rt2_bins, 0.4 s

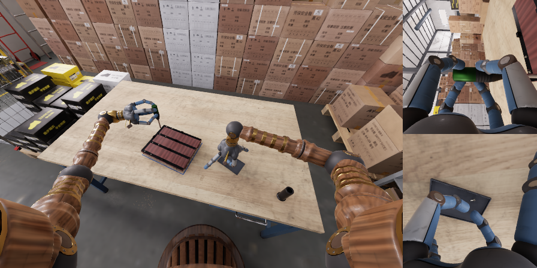R 569 -156 36, 0 0 -100, 91 41 0, 10, tips 0 -15 163, 144 0 160, 0 14 163, -146 0 158. L 812 295 223, 25 -97 -1, -71 -18 -68, 38, tips 0 30 176, 30 2 177, -1 -27 176, -28 -2 176. Base. Head 0 50. Camera 115 1 834, 64 0 -77, 0 -100 0

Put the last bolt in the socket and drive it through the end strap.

0 126 132 107 128 127 125 242 128 128 128 128 128 128 128 128 128 128 128 128 128 128 128 128 128 128 224 128 128 127 128 128 128 128 128 128 128 128 128 128 128 128 128 128
